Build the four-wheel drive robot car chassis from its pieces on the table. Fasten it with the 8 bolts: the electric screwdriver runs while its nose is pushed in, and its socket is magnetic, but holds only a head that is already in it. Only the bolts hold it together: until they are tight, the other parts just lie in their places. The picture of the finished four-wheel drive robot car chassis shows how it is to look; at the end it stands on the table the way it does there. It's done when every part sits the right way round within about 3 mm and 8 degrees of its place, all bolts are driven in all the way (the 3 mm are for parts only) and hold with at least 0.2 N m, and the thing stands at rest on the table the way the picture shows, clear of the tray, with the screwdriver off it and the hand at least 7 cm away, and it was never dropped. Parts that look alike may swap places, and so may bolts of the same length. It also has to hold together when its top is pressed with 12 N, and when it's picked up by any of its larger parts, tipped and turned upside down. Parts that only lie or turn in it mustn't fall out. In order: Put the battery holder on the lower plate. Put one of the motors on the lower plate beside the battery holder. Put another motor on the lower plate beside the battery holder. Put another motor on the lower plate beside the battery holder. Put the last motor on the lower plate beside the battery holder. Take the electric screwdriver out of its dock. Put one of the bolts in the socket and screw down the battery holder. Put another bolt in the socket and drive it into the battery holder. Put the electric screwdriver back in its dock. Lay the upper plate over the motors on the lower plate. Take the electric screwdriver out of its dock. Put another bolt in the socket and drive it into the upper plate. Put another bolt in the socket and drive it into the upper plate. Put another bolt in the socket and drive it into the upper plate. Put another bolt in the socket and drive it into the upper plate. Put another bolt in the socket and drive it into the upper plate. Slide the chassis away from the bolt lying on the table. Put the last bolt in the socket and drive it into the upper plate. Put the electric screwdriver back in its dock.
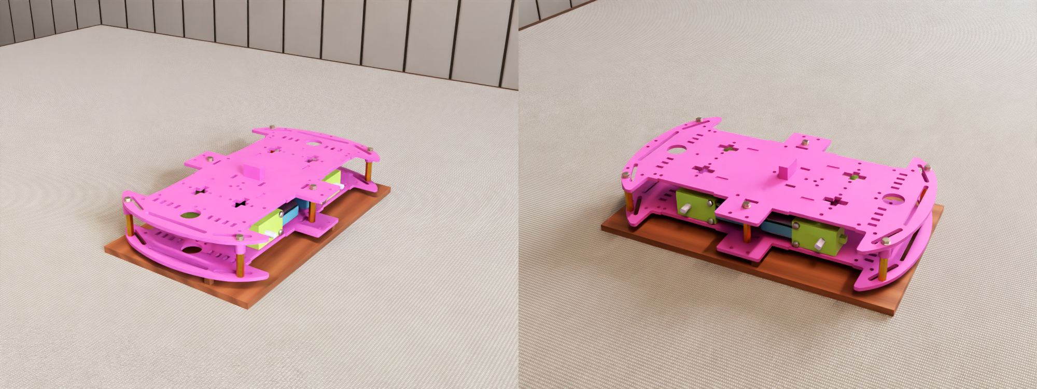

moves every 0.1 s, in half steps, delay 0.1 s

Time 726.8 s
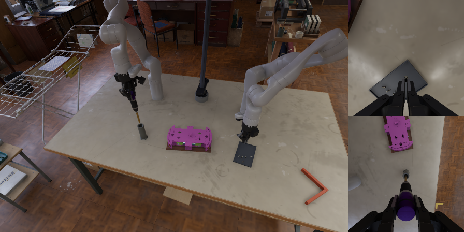C543 R433652452505600502464504407031e422564530 L578717427498600502590501543002e643591431

L467418529527506512500e537514507
L461416534531506513500
L457418538535506515500
L453426540537508515500
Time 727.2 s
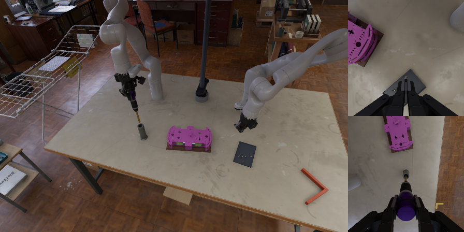C543 R433652452505600502464504407031e422564530 L571700433490597520592501540002e650592434

L454440542539508512500
L452456543539508512500
L454472544539508512500
L456484544539508512500
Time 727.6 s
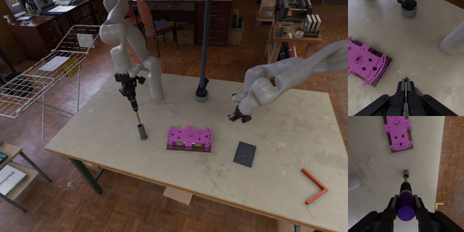C543 R433652452505600502464504407031e422564530 L561687442483588545594500535002e650600427

L456492544539506512500e480582434
L456500544539506510500
L458510544539508510500
L458518544539508510500
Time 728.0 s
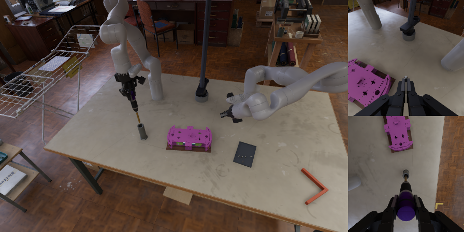C543 R433652452505600502464504407031e422564530 L552686451479570568595499530002e646615414

L460526544537506511500
L462534546537506509500
L462538544537506509500
L464540541537506509500
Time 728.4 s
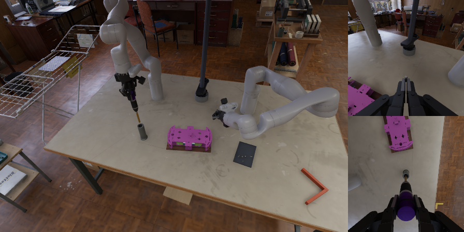C543 R433652452505600502464504407031e422564530 L544691459479548585597498525002e639636403

L465540539533506509500
L471536533529504507500
L480526524520504504500
L489516513510502503500
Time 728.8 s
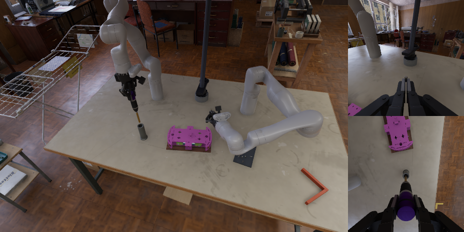C543 R433652452505600502464504407031e422564530 L538699467481525595598498520002e630660397

hold
L500502500500498500500
hold
hold
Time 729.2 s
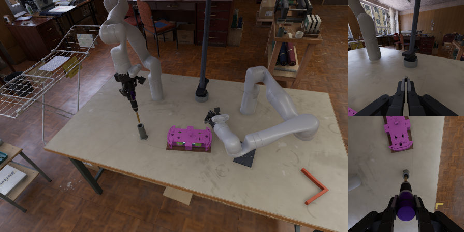C543 R433652452505600502464504407031e422564530 L537700468481523596598498520002e628665397

hold
hold
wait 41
R506496501
R518492502
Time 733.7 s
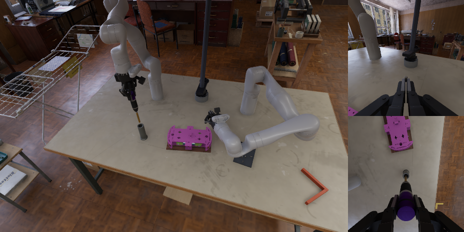C543 R433652452505600502464504407031e422564530 L537700468481523595598498520002e629665397

R539486505
R561478506
R581474509e522496498
R597470509
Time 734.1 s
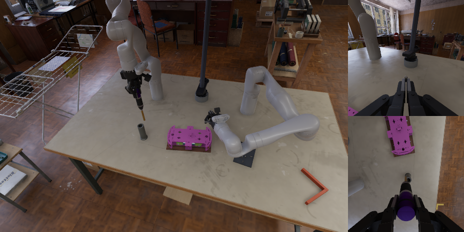C543 R443649453505600502464504407031e425563530 L537700468481523595598498520002e629665397

R607472510
R612476512
R612484514498500500500
R612492516
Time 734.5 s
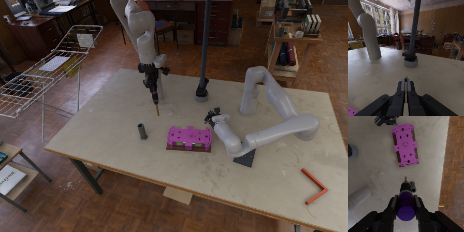C543 R465644456504600502464503407031e431562527 L537700468481523595598498520002e629665397

R612496516
R612498518
R610498522
R611498524
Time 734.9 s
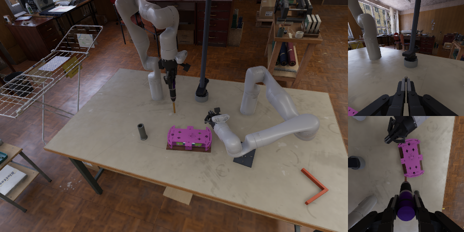C543 R489643459504600501464503407031e438563521 L537700468481523595598498520002e629665397

R610500522
R610504520
R610504522e552518455
R611502524
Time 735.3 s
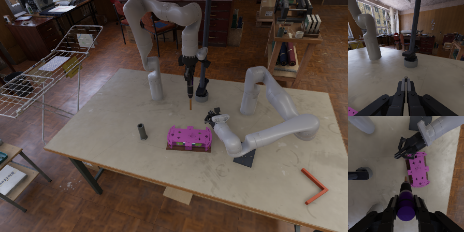C543 R512644464504600501463502407031e448566513 L537700468481523595598498520002e629665397

R605502525
R592508522
R568514516
R539518510
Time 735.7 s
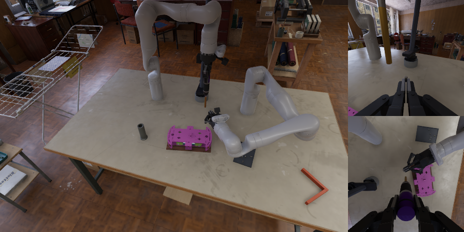C543 R532646469504600501464502407031e461570504 L537700468481523595598498520002e629665397

R516518505498500498500
hold
hold
R498496498500500500500
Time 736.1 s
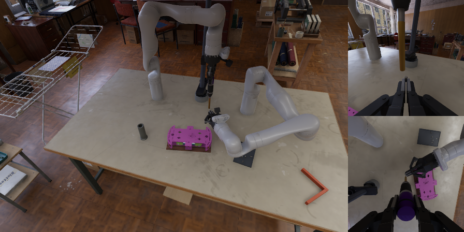C543 R536649470504600500464502407031e465571503 L537700468481523595598498520002e629665397

hold
hold
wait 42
R504502500
R510508499
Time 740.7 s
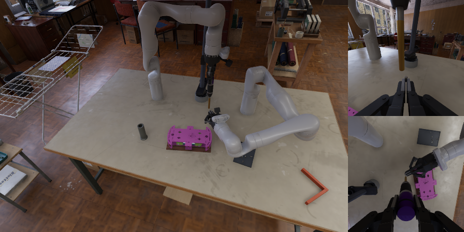C543 R536649470504600500464502407031e465571503 L537700468481523595598498520002e629665397

R514514501
R508514499
R502512500 L500498500
R500512500
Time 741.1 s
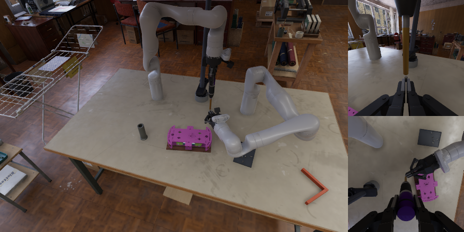C543 R538651470504600500464502407031e466572502 L537700468481523595598498520002e629665397

R500508500500506500500
R500504500500522500500
R500502500500534500500
R500502500500538500500
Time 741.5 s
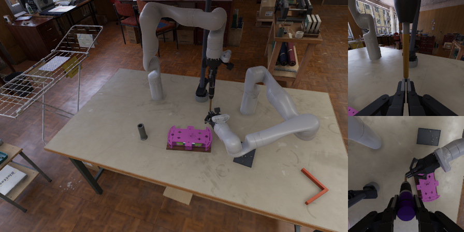C543 R538653469504600500457502410031e466572502 L537700468481523595598498520002e629665397

R500502500500538500500
R500502498500538500500
R502502498500538500500e504500502
R502502500500536500500
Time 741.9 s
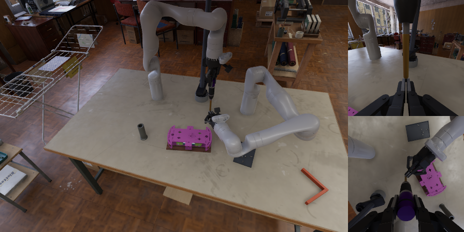C543 R537653469504600499434502425031e467571504 L537700468481523595598498520002e629665397

R500502500500536500500
R500502500500538500500
R500502498500538500500
R500502498500538500500
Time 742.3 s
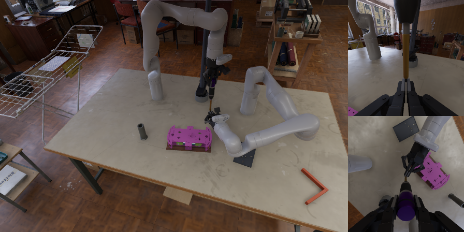C543 R537653469503600498416502446031e468571505 L537700468481523595598498520002e629665397

R500502500498538500500
R500502500498538500500
R500502500498538500500
R500502498500538498500
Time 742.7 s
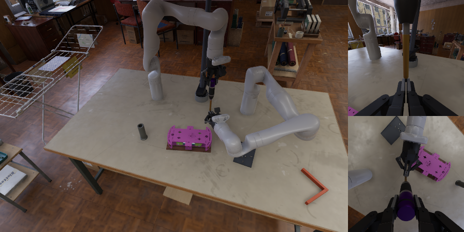C543 R537653469502600497404501471031e470570507 L537700468481523595598498520002e629665397

R500500498498536500500
R500500500498538500500
R500500500498528500500
R500502498498510498500
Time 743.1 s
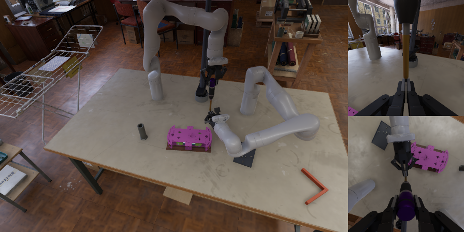C543 R537653470501600497400501498031e471570509 L537700468481523595598498520002e629665397

R500502500498494498500
R500502500498488500500
R500502500500490500500
R502502498500494500500
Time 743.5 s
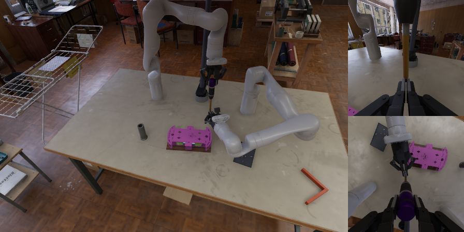C543 R537653470501600496400501499031e471569509 L537700468481523595598498520002e629665397

hold
hold
hold
hold
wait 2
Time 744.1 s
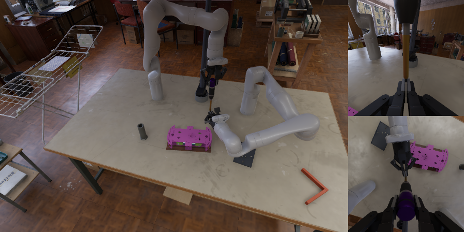C543 R537653469501600497400501497031e471570509 L537700468481523595598498520002e629665397

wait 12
R500502500498496498500
R500502500498482498500
R500502498498468498500
R500500498500462500500
R500500498500462498500e491504487
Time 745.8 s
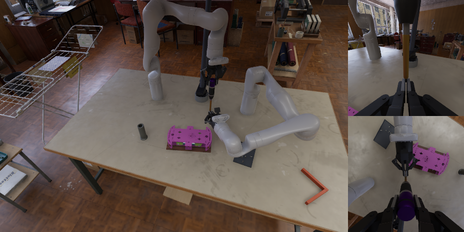C543 R537653470502600497401501485031e470570509 L537700468481523595598498520002e629665397

R500502500498462498500
R500502500498460498500
R500502498500460500500
R500500498500462500500
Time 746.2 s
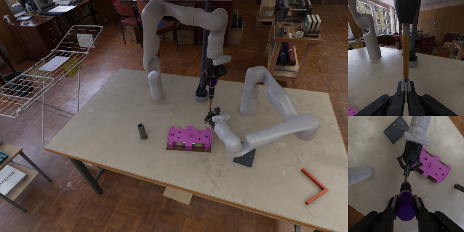C543 R537653470503600497409501458031e469570506 L537700468481523595598498520002e629665397

R500502498500464500500
R500500500498462498500
R500502500498462500500
R502500500498462500500
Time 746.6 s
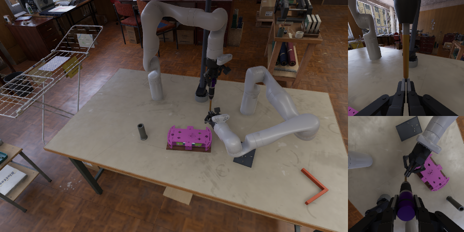C543 R537653469504600499424502435031e468571505 L537700468481523595598498520002e629665397

R502500498498462500500
R500500498500462498500
R500502498498462498500
R500502500498462500500
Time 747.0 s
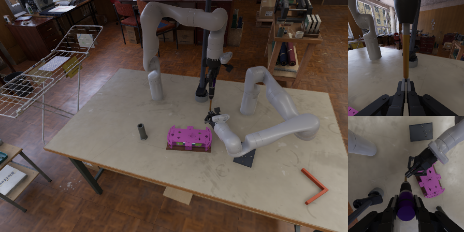C543 R538653469504600500446502416031e467572503 L537700468481523595598498520002e629665397

R502500500498464500500e495506486
R500500498500470500500
R500502498498486498500
R500502500498504498500
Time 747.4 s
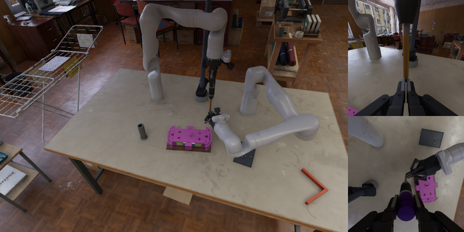C543 R538653469504600501469502405031e466573500 L537700468481523595598498520002e629665397

R502502500498512500500
R502502500498510500500
hold
R500502500498502498500
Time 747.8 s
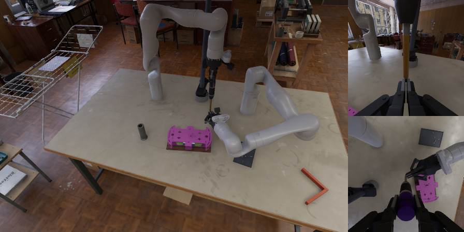C543 R538653469504600501465502406031e467573500 L537700468481523595598498520002e629665397

hold
hold
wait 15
R500502498498506500500
R500502498498520500500
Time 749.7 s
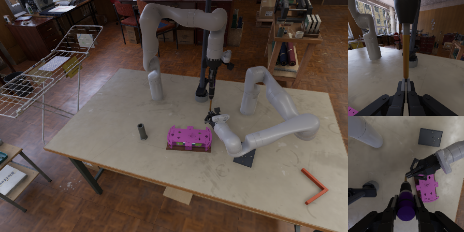C543 R538653469504600501464502407031e466573501 L537700468481523595598498520002e629665397

R500502498498526498500
R500502500498512498500
R500502500498496500500
R502504500498490500500
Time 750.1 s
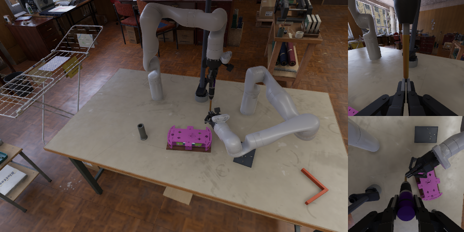C543 R538653469504600501453503412031e467573501 L537700468481523595598498520002e629665397

R500504500498490500500
hold
R500502500
hold
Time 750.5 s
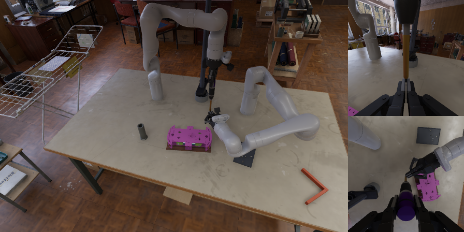C543 R538653469504600501459502409031e467573501 L537700468481523595598498520002e629665397

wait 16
R500500500
R496490502
R494482503
R494474503
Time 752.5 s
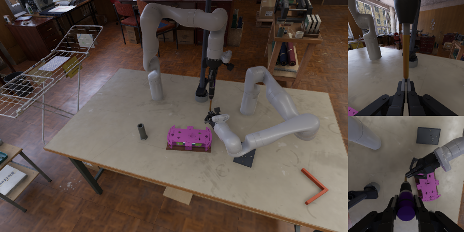C543 R538653469504600501459502409031e467573501 L537700468481523595598498520002e629665397

R496474502
hold
L500502500
L500502500
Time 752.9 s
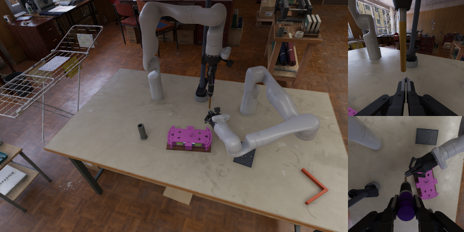C543 R537648470504600500459502409031e466572503 L537700468481523595598498520002e629665397

hold
hold
hold
hold
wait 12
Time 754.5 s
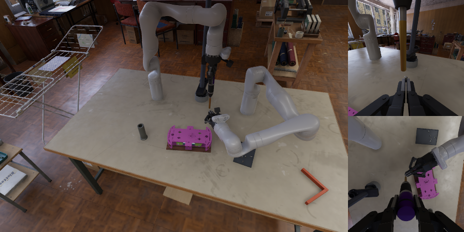C543 R537649470504600500459502409031e466572503 L537700468481523595598498520002e629665397

hold
hold
hold
hold
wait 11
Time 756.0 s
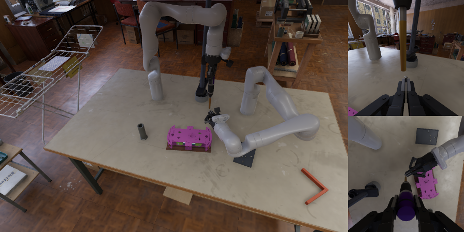C543 R537649470504600500459502409031e466572503 L537700468481523595598498520002e629665397

hold
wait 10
R502500500
R506506501
R508514501
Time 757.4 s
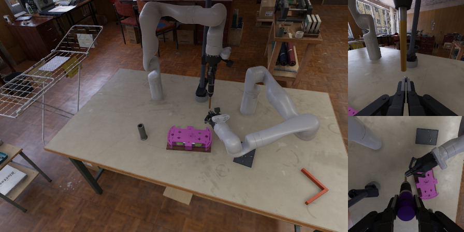C543 R537649470504600500459502409031e466572503 L537700468481523595598498520002e629665397

R504516502
R502512500
R500510500
R500510500500502500500
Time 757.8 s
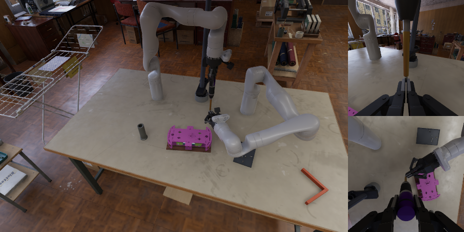C543 R538652470504600500459502409031e467572502 L537700468481523595598498520002e629665397

R500506500500516500500
R500502500500530500500
R500500500500538500500
R500500500500538500500
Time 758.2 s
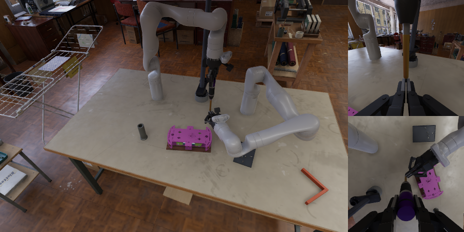C543 R538653470504600499446501416031e467572503 L537700468481523595598498520002e629665397

R500500498500538500500
R500500500500538500500
R500500500500538500500
R500500500500538498500
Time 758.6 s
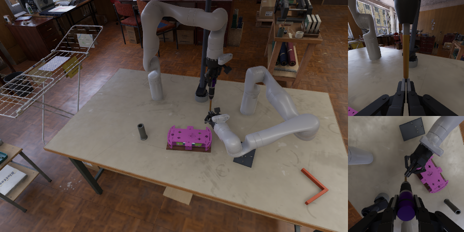C543 R538653470503600498425501434031e468571505 L537700468481523595598498520002e629665397

R500500498500538498500
R500498500500536500500
R502498500498536500500
R500498500500538500500
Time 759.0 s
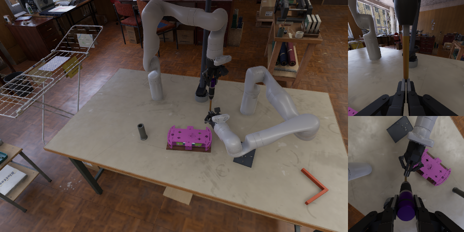C543 R537653470503600497410501457031e469570507 L537700468481523595598498520002e629665397

R500498498500538500500e500498502
R500498498500538498500
R500498500498538498500
R500498498498538500500
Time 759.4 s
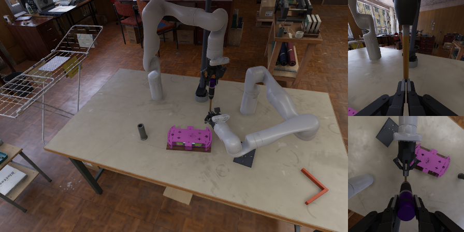C543 R537653470502600497401501484031e470570508 L537700468481523595598498520002e629665397

R502498500498538500500
R500498498500532500500
hold
R500500500498498498500
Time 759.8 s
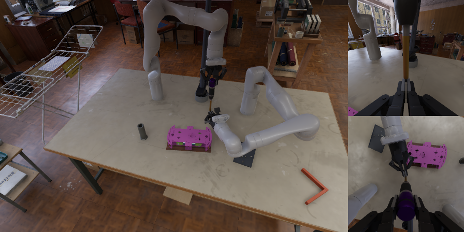C543 R537653470501600497400501509031e471570509 L537700468481523595598498520002e629665397

R502500500498488498500
R502500498498488498500
R502500498
hold
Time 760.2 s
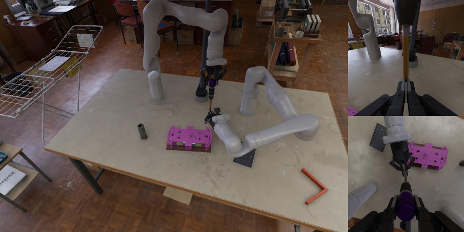C543 R537653470501600497400501502031e471570509 L537700468481523595598498520002e629665397

hold
hold
hold
hold
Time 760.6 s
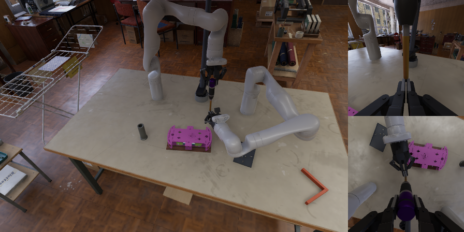C543 R537653470501600496400501502031e471569509 L537700468481523595598498520002e629665397

hold
hold
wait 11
R500500498498498498500
R500500498498486498500
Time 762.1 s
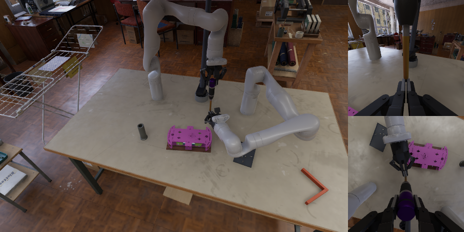C543 R537653470501600496400501502031e471570509 L537700468481523595598498520002e629665397

R502500500498474498500
R502500500
R500500498498498498500
R500500498498508498500
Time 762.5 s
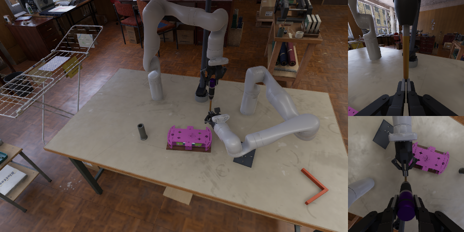C543 R537653470501600497400501490031e470570508 L537700468481523595598498520002e629665397

R500502500498512498500
hold
R500502500498504500500
hold
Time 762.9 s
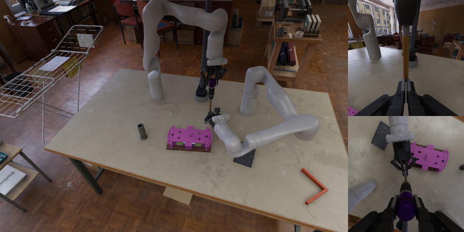C543 R537654470501600496400501496031e470569509 L537700468481523595598498520002e629665397

hold
hold
hold
hold
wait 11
